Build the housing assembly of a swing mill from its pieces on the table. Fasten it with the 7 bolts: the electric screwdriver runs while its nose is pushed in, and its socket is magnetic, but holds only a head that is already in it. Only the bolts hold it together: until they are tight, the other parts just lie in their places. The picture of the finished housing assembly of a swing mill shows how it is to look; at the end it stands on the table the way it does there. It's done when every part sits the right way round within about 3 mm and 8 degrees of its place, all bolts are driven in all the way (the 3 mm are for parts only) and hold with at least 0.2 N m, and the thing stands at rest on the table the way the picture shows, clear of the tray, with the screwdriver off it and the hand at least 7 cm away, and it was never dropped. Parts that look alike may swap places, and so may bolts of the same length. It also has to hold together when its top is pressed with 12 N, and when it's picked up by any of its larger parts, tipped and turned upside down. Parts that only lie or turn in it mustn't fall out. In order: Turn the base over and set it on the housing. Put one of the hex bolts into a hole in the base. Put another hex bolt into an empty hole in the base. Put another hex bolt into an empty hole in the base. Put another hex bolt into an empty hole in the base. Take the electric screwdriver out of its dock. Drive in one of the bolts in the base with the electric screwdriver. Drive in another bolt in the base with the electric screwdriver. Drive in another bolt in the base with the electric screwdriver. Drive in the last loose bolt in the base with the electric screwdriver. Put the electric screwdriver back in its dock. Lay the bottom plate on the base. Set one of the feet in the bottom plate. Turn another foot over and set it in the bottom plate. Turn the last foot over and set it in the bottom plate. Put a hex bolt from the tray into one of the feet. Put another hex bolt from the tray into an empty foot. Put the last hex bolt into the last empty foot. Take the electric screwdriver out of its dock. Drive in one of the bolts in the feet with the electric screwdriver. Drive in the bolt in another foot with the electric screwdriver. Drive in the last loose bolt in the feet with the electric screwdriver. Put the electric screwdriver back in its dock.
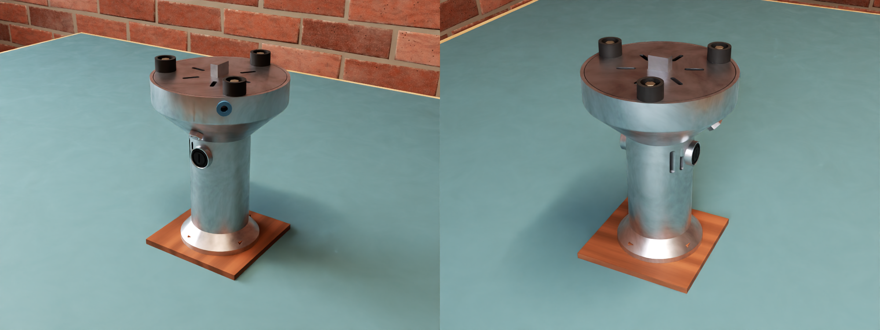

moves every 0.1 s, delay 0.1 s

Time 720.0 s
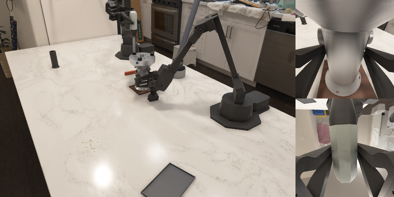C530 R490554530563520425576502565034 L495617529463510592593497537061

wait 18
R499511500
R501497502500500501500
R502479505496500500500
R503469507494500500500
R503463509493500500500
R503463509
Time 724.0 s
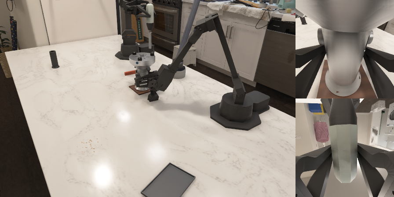C530 R510544525564516425576502565034 L495617529463510592593497537061

hold
hold
hold
hold
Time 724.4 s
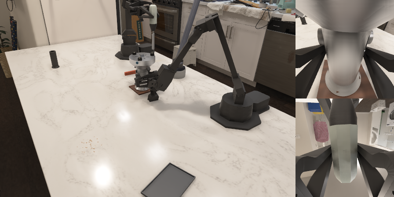C530 R513545525564516425576502565034 L495617529463510592593497537061

hold
hold
hold
hold
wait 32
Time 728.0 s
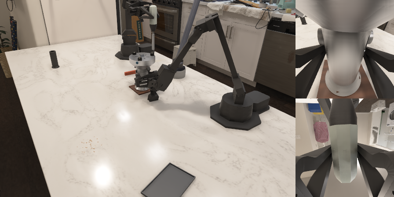C530 R513546525564517425576502565034 L495617529463510592593497537061

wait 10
R500488504
R498480508496500498500
R496474513494500498500
R494473517493501498500
R492473520492501498500
R491472522491501497500
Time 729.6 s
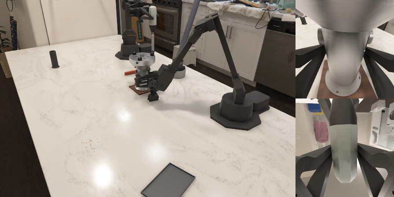C530 R512547526564516425576503565034 L495617529463510592593497537061

R491474521
R492476519492500496500
R493477518
R495477516
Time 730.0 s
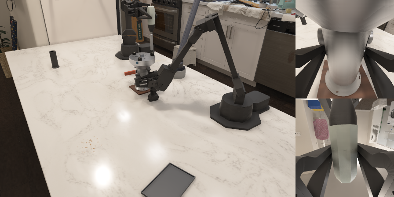C530 R510547529564513424576504565034 L495617529463510592593497537061

R496477514
R498476513
R498475512494500498500
hold
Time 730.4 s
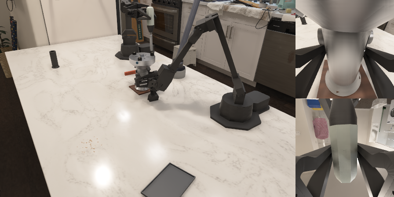C530 R510548530564512424576503565034 L495617529463510592593497537061

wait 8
R499473511
R500477509495500498500
R501483507496500498500
R500486506
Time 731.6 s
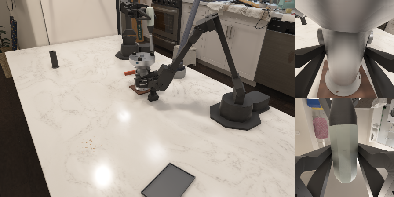C530 R510548530564512424576503565034 L495617529463510592593497537061

R500487505497501498500
R499488505
R499489505
R499489505
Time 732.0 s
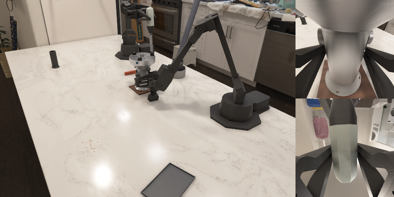C530 R509549530564511424576503564034 L495617529463510592593497537061

R499489505
R499486505
R500483505
R499481504497501499500
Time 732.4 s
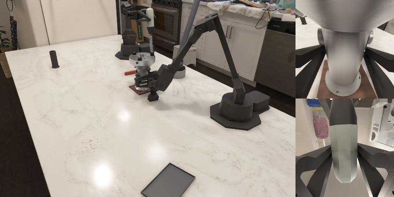C530 R509550530564511424576503564034 L495617529463510592593497537061

R497481503497502499500
R497483503497502499500
R498486503
R500487505496500499500
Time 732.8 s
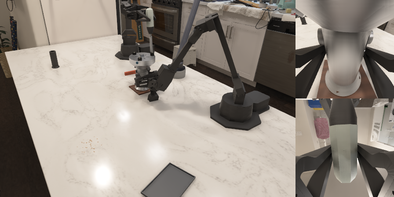C530 R509550529563511423577502563034 L495617529463510592593497537061

R502487506496499498500
R503488508496498498500
R504488509
R504486508497498499500
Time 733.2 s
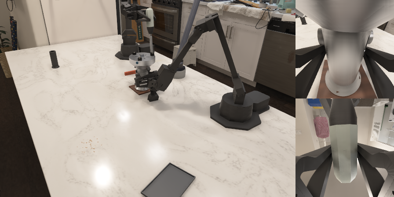C530 R509550530564510423577503564034 L495617529463510592593497537061

R503483507
R501482506497499500500
R500482504497500500500
R498482503497501500500
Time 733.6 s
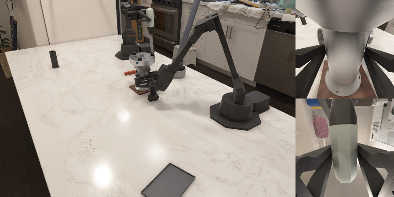C530 R510550530564510424576502565034 L495617529463510592593497537061

R497483502497502500500
R497485502
R498488503
R500491504497500500500
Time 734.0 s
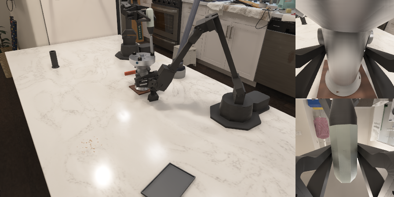C530 R509550529563511423577502564034 L495617529463510592593497537061

R502494505498499500500
R503498505
R503503505500499500500
R503506505
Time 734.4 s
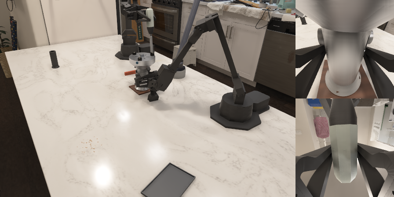C530 R509550529563510423577502564034 L495617529463510592593497537061

R504509504501499501500
R503510503
R502511502502499502500
R502511498503499502500
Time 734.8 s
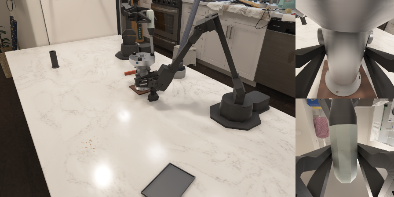C530 R510552530563510423577503564034 L495617529463510592593497537061

R504512493505499503500
R506512489506499504500
R508512487507499505500
R507512486508500505500
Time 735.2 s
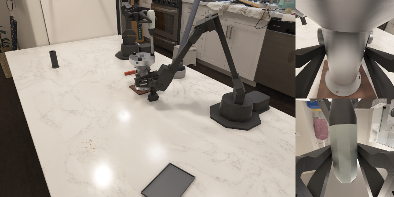C530 R511552529564513424576502565034 L495617529463510592593497537061

R508512487507499505500
R506512490506499504500
R505512492
hold
